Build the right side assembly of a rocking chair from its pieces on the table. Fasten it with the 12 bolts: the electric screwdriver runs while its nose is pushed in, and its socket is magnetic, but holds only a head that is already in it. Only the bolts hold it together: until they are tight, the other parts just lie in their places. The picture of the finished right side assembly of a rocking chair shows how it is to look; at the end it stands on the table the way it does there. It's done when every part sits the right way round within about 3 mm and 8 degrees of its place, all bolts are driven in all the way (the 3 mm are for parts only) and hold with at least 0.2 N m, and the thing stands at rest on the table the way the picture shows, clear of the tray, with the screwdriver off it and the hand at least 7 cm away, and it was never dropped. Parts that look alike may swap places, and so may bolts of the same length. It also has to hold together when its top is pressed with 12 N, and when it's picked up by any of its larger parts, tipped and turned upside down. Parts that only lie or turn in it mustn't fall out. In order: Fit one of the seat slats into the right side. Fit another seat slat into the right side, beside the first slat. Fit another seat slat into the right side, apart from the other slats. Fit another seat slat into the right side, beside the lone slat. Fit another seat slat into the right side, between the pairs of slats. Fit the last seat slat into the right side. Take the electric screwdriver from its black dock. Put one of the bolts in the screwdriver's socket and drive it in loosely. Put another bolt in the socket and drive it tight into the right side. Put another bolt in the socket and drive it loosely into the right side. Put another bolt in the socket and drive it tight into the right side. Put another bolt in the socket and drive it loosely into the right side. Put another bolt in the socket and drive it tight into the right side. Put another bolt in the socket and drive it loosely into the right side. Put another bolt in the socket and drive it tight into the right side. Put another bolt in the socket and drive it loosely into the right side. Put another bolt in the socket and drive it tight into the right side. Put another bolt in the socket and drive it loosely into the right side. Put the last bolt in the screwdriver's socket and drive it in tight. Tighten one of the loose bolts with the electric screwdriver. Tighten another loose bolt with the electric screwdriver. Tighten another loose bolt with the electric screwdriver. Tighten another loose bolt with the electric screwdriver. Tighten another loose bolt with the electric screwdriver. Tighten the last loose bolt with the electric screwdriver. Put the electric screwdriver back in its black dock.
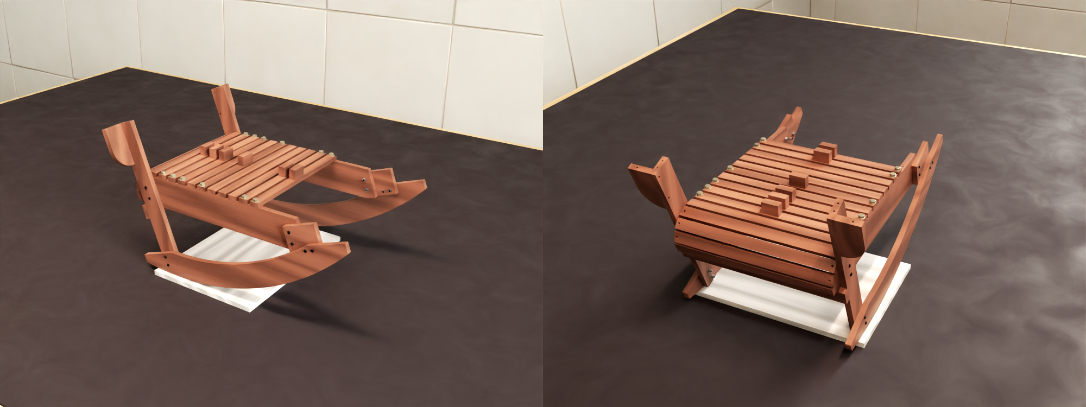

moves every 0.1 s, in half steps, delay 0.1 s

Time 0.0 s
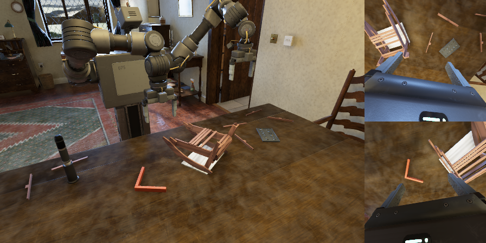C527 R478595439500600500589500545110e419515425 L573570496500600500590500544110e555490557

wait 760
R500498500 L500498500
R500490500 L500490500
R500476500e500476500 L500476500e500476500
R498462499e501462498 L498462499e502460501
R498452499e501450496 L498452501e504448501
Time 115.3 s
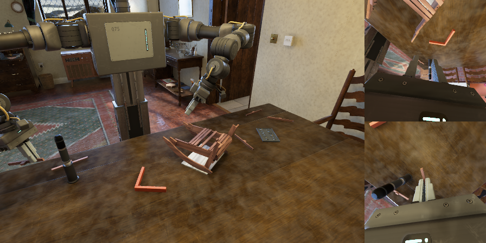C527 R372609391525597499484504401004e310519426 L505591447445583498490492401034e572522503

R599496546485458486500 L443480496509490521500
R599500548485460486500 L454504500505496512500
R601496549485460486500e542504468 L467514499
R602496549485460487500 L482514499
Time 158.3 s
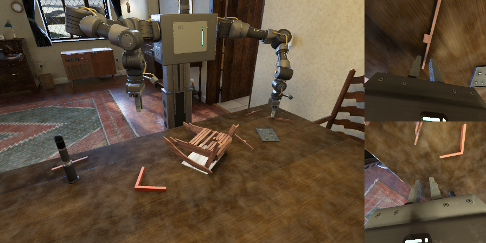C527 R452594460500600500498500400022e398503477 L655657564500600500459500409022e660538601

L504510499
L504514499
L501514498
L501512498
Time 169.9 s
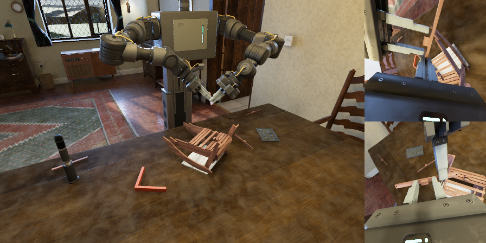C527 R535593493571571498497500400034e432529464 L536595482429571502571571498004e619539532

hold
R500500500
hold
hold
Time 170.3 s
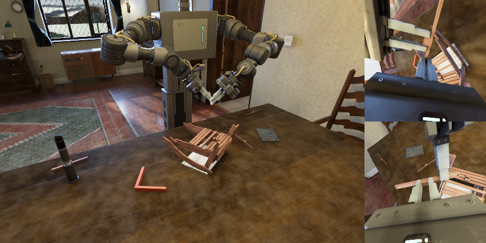C527 R536593493570571498497500400017e433529464 L536595482429571502571571498004e619539532

hold
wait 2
L501498502500500500518
hold
hold
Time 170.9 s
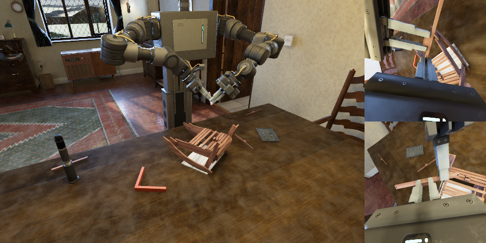C527 R535593493570571498498500400017e433529464 L536595482429571502571571498004e619539532

L500500500
hold
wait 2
L508492500
L522480502
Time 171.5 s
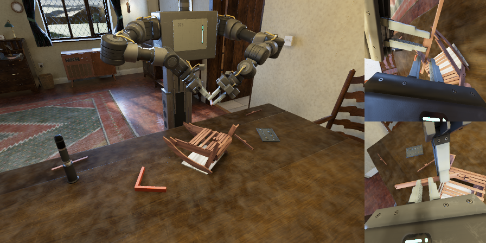C527 R535593493570571498497500400017e433529464 L536594482429571502571571498022e620539532

R492492500 L541482516497504497500
R480484498 L558494539492508492500
R470494488506506510500 L568514563489512487500
R468512474514514525500 L568532575486516484500
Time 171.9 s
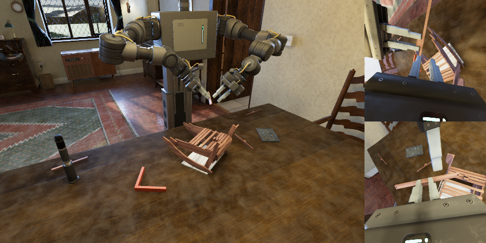C527 R533592493570571498497500400017e431527464 L543592485431573502572569494022e625536536

R466530459519520536500 L565546579486518484500
R464540450519524543500e550446491 L563552578486518484500e549502553
R463546446517528544500 L563552578488520482500
R466546445514528546500 L561548577488520482500
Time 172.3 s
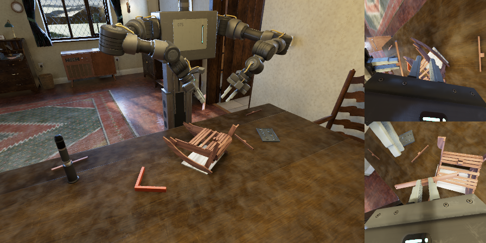C527 R526597486553585499484509402017e435518463 L557600501440580501578559479022e637537547

R465544447512530545500 L563548580488520482500
R465542449510530544500 L564548582488520482500
R469542454507530543500 L563546580488520482500
R472546459505530543500 L563548580491520481500
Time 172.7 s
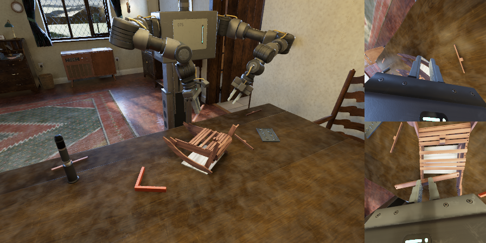C527 R520605476528596500463511408017e448514462 L568609515450586501581547465022e646538559

R476550466501522534500 L563548578491520481500
R482554476500512521500 L563548578491520481500
R488556484500506508500 L561548579493522481500e524502563
R492556492499502502500 L562548582493522481500
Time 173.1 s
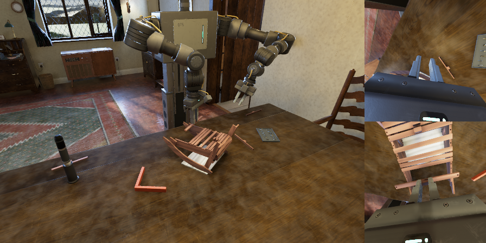C527 R514616467501600500445501416017e461517463 L583620533463593501580532449022e652540572

R497546497 L563548580493522481500
R499536502 L563548578495522482500
R499520502 L563546578495522482500
L563546578495522482500
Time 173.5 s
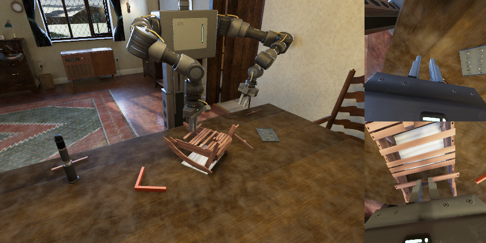C527 R513626466500600500444500417017e462523463 L596630549475597501574519435022e656541586

R500500500 L563546580495522482500
L565546580497522481500
L565546580497522481500
L564546576497522481500
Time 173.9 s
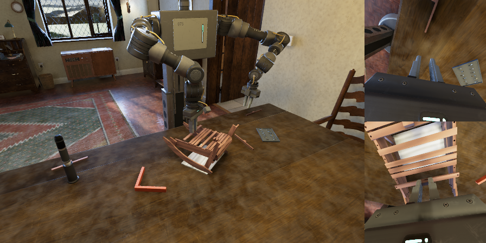C527 R513627466500600500444500417017e462524463 L608638564486599500565509425022e658542602

L551552564498518485500e501502550
L535558547501512490500
L518552524500506494500
L506540508
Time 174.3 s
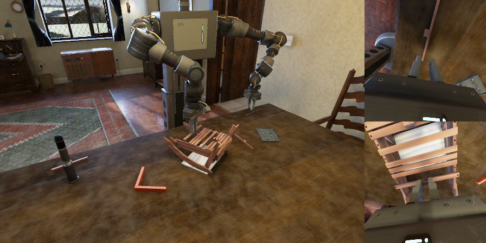C527 R513627467500600500444500417017e462525463 L619649578498600500555501416022e658543612

L499524502
L499510502
hold
hold
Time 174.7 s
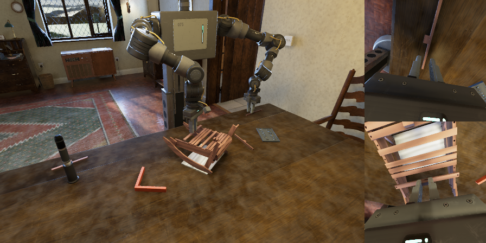C527 R513627466500600500444500417017e462524463 L621657580500600500553500415022e657546612

hold
hold
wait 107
R500502500 L500506500502500501500
R499506502 L501512498502502501500
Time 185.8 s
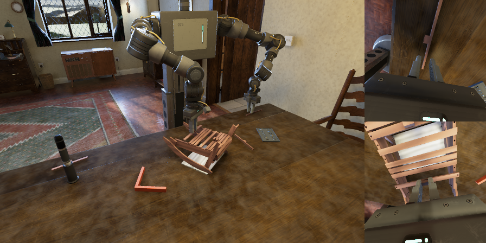C527 R513627466500600500444500417017e462524463 L621657580500600500553500415022e657546612

R499510502 L499516498502502501500
R500510500 L498518499
R500508500 L499514502
R500506500 L499510502
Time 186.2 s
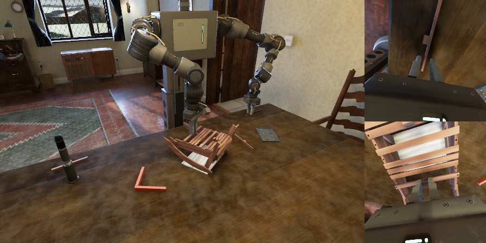C527 R513629467500600500444500417017e462526463 L621660580500600501553501415022e657548611

R500506500 L500506500
R500504500 L500504500500500500478
hold
hold
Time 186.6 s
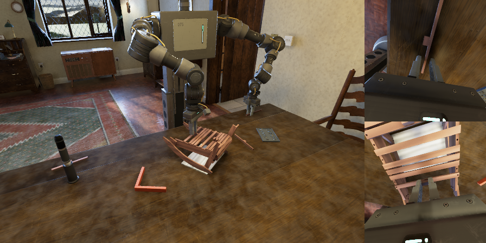C527 R513630467500600500444500417017e463526463 L621661580500600501553501415022e656549610

hold
hold
hold
R500502500500500500515
R500502500500500500510
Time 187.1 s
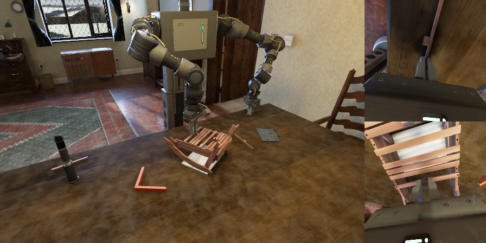C527 R513630467500600500444500417017e463526463 L621661580500600501553501415004e656549610

hold
hold
L500498500
L500486500
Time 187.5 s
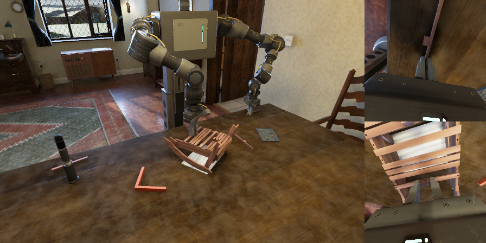C527 R513630467500600500444500417027e463527463 L621661580500600501553501415004e656549610

R499496502 L499470498
R499486502e502482499 L489460487499496502500
R499470502500500500507 L476460475500492506500
R504456509500494494500 L459458453501486511500
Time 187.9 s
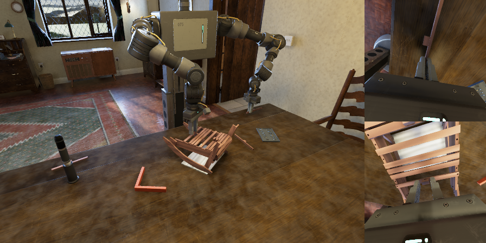C527 R513628467500600500444500417027e463525463 L619655578499600501554501416004e657546611

R507448519499488483500 L446458435502482515500
R514436533498480470500 L434456423503480518500e496502426
R518422547496472462500 L431458420503478518500
R520414553493468457500 L430456422504478516500
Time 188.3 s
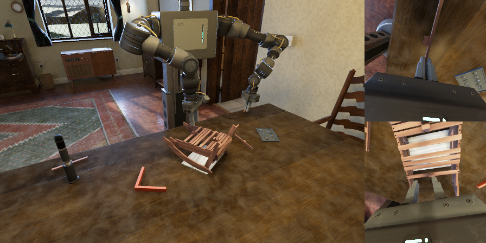C527 R516616472515599499454506411034e455519462 L608646565488599501564509424004e657546601

R520412555490468454500 L433456427504480516500
R522412556488470453500 L435454428505480518500
R522412554486470454500 L435452428505478518500
R521412552484472454500 L436450426505478518500e484488431
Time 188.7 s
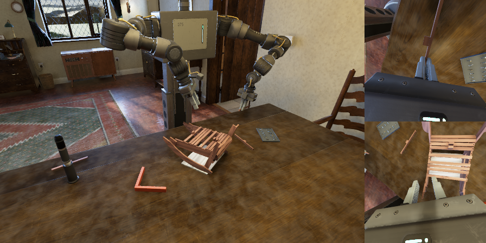C527 R520598483545589498477510403034e437515462 L594637550476597502573519435004e655546586

R520416547481474455500 L439450427506480516500
R525442538485480465500e457518511 L438450424508480517500
R532474528488486476500 L434452423507480519500e476494439
R535504516495492488500 L436456426509480519500
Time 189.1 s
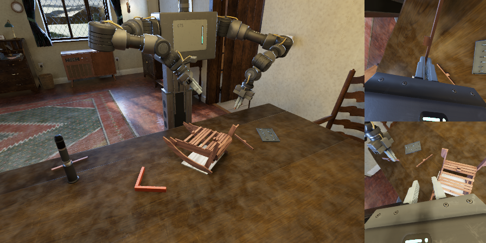C527 R524584492568573498495502400034e423516465 L581627535465594502579531447004e651545572

R531514507 L436456424508480517500
R516520502501500498500 L431460427510480517500
L432454425510480517500
L430452424510480517500
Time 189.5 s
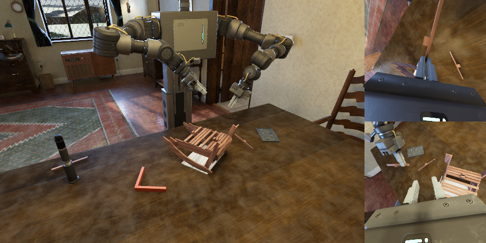C527 R529586493571571498497500400034e427521464 L568618519453588502581544461004e644544560

L432454425510482517500
L435456428512482518500e457492444
L436456426512482518500
L435454421512482516500
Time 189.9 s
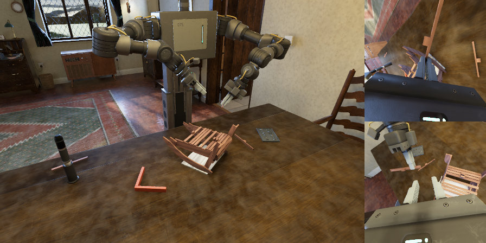C527 R529586493571571498497500400034e426522464 L554608504442582503579557476004e636543548

L434456423512482516500
L438454426512484516500
L446458435512486516500
L459466447509488513500
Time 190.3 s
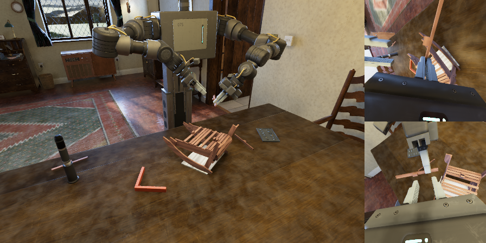C527 R529586493571571498497500400034e426522464 L540599488433574503574567491004e625542537

L473478463506492508500
L486488482503496505500
L495496495
L500500500500498500500
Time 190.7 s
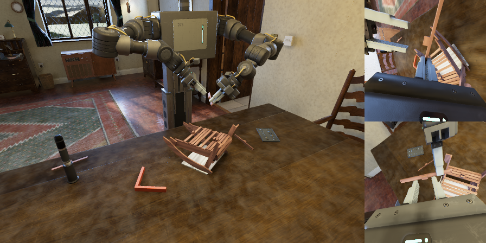C527 R529586493571571498497500400034e426522464 L535595482429571502571571497004e618540532

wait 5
L499500502
hold
hold
hold
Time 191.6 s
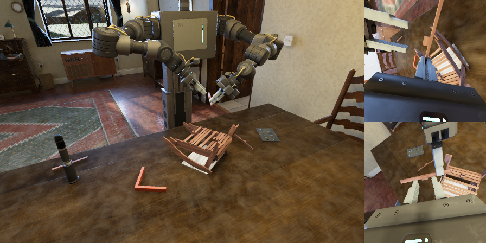C527 R529586493571571498497500400034e426522464 L535595482429571502571571498004e619541532

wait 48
R502500501
R512510501
R522522502498498501500
R527526501
R527526501
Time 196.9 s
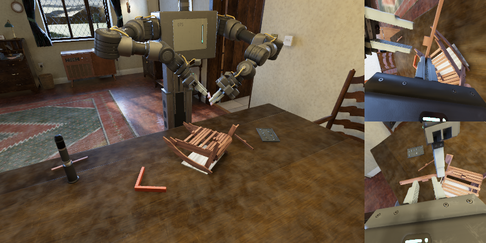C527 R531588494571571498498500400034e429523464 L535595482429571502571571498004e619541532

R521520500
R514516502
R508508500
R502504501500500500466
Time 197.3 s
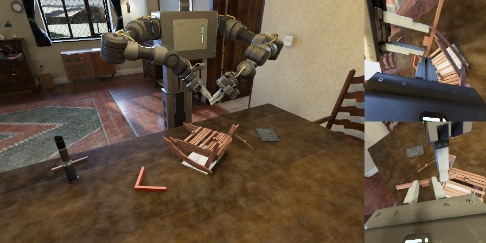C527 R536593494570571498498499400034e434527464 L535595482429571502571571498004e619541532

hold
R500500500
hold
hold
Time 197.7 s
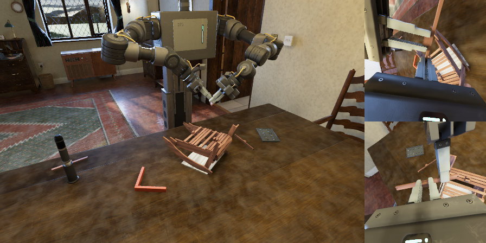C527 R536593494570571498498499400017e434528464 L535595482429571502571571498004e619541532

hold
L499500502500500500518
hold
hold
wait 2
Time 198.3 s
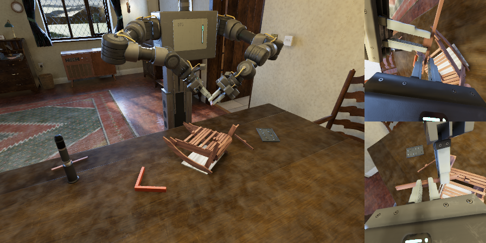C527 R536593493570571498498499400017e434528463 L535595482429571502571571498022e619541532

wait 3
L500498500
L509488498
L523480498
R490490499 L542490506502498492500
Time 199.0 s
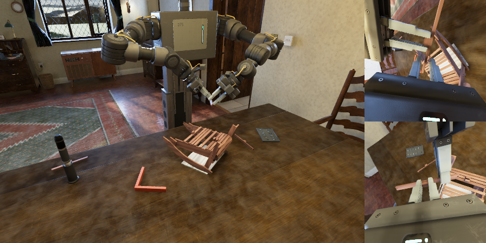C527 R536593493570571498498499400017e434528463 L536594482429571502571571498022e619540532

R478484496499500502500 L558514514505494483500e526478511
R472494482506508514500 L564546524507490475500
R472516467513516527500 L560572531511488470500
R474534453518522538500 L559586533511486468500
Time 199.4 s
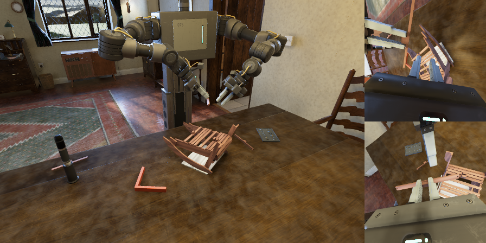C527 R532592492568574498496501400017e432524463 L546597484437577501577563503022e624537535

R472544444519526543500 L562588532509486467500
R471546442517528544500 L560586529507486467500
R469546441512530545500 L558582531505484466500
R466544445510530544500e571474499 L555582532505484466500e500518506
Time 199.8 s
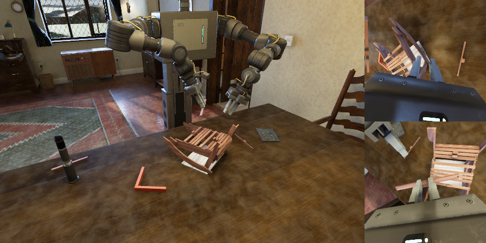C527 R527600481545589499478510403017e441516462 L559615491456590501589544515022e625541537

R467542447508530544500 L555582532505484466500
R470542450507530543500 L558582531503484468500
R477544456505530541500 L558582529503484468500
R483552466502522530500 L558582529501484467500
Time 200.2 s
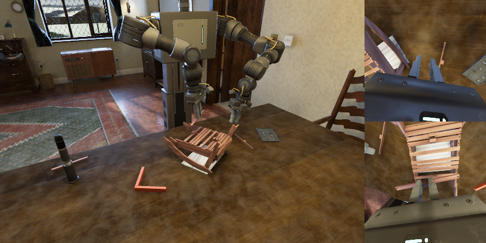C527 R519610469512599499452505412017e456513462 L572634498480598500594519528022e625546539

R488556476500512516500 L551576525500484469500
R490558485 L536572519500488477500
R494554492499502502500 L518564509499494487500e481530501
R497544497 L507552504
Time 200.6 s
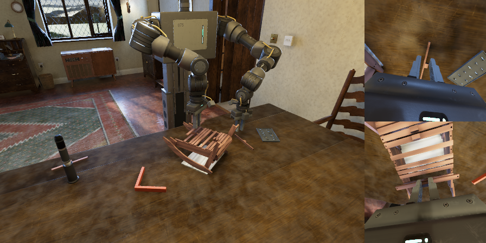C527 R517621465500600500445500417017e465519463 L581650502498600500593501537022e622553540

R500530500 L504538501
R502514501 L502520501
L499508502
hold
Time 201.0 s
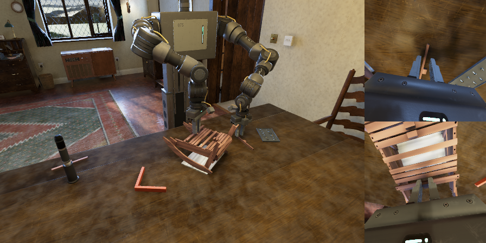C527 R517627464500600500444500417017e466524464 L582657502500600500593500537022e620558540

R500498500
hold
hold
hold
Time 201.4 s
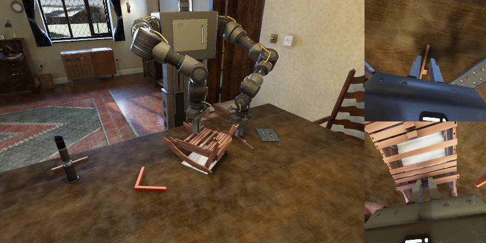C527 R517627464500600500444500417017e466524464 L582657502500600500593500537022e619558540

hold
hold
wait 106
R500504500 L499504502500498500500
R501506502 L498510501
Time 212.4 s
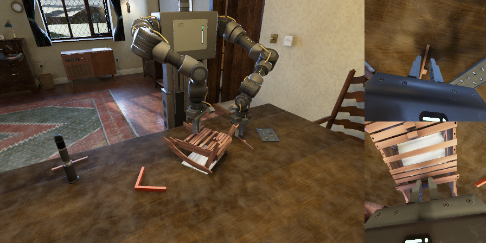C527 R517627464500600500444500417017e466524464 L582657502500600500593500537022e620558540

R501510502 L498516501502498501500
R502510501 L500516500
R501510498 L500514500
R500508500 L500512500
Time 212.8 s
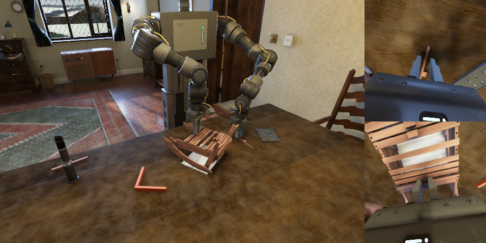C527 R517628464500600500444500417017e467525464 L582659503499600501592500538022e618559540

R498506499 L500508500
R498506499 L500502500498500499478
L501500498
hold
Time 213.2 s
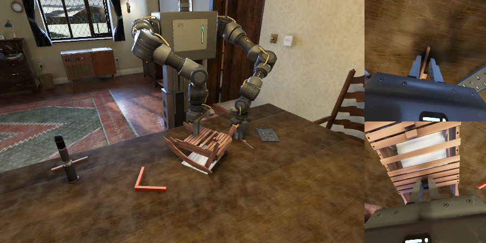C527 R517630464500600500444500417017e467526464 L582661503499600501592500538022e618560541

hold
hold
hold
R499502502500500500514
R499502502500500500510
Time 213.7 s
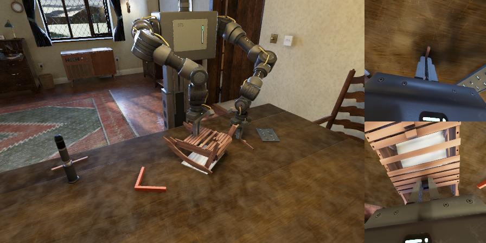C527 R517630464500600500444500417017e467526464 L582661502500600500592500538004e618560541

hold
R500500500
hold
L499488502
